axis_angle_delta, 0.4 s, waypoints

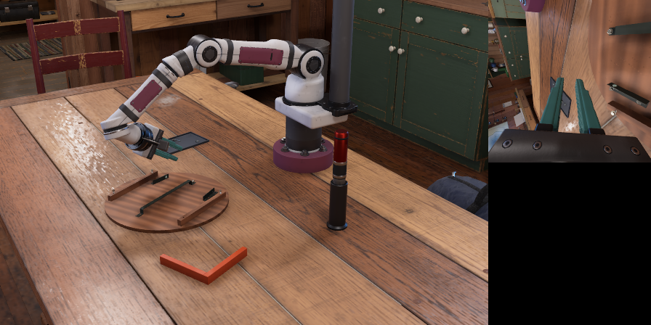R 348 -101 831, -75 -34 -56, 56 12 -82, 19. Camera 964 1347 1509, -45 -79 -41, -86 50 -2

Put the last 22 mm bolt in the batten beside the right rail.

position: -0.9 -5.9 -0.2; rotation: -0.47 -0.27 -0.84 36.1
